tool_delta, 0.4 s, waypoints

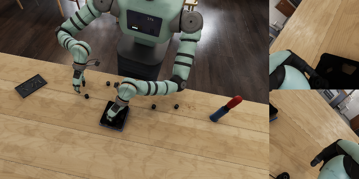R -232 705 451, 0 100 0, -32 0 -95, 20, tips 13 17 105, 13 63 106, 5 37 62. L -55 748 312, 0 100 1, 63 -1 78, 11, tips 12 -22 104, 13 -56 106, 5 -36 62. Base. Camera 1554, 6 84 54, 100 -7 0

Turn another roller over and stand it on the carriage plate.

R500500500500500500501t500500500i500500500m500500500 L501500451500500500506t500504500i500496500m500500501 B500500500
